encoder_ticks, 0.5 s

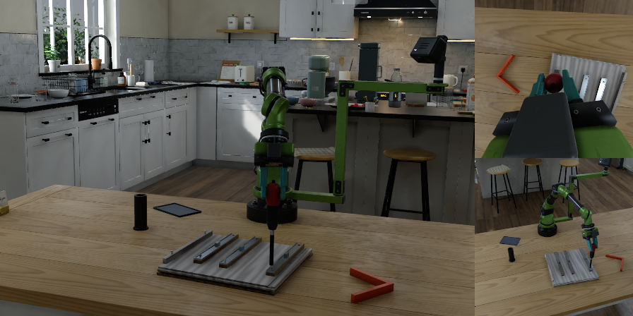R joints -12 30 4 75 -19 58 -14, 561 150 981, 41 11 -91, 26 -97 0, 34. Camera 1947 514 1327, -93 -31 -18, -31 95 2
1910,2391,2098,2897,1835,2711,1891,34

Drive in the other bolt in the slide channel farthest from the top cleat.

1910,2394,2098,2909,1839,2693,1896,0
